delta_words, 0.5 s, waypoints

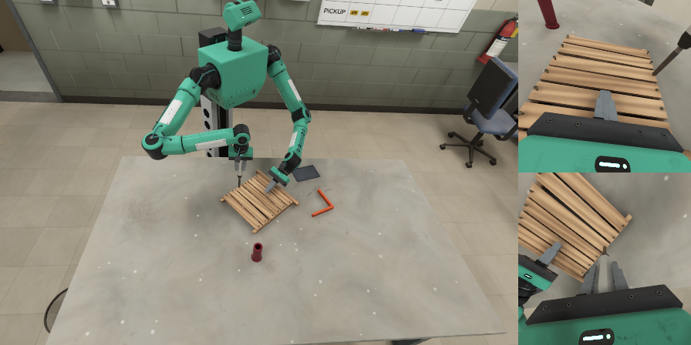R -21 950 919, -1 100 0, -100 -1 -6, 27. L 125 1085 894, -60 56 -57, -69 0 73, 0. Base. Camera 1127, 6 73 68, 100 -8 0

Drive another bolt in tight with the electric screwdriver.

R down 3 near 1 tipaway 0 close 13 L right 1 down 9 away 1 tipaway 1 tipright 1 B500500500
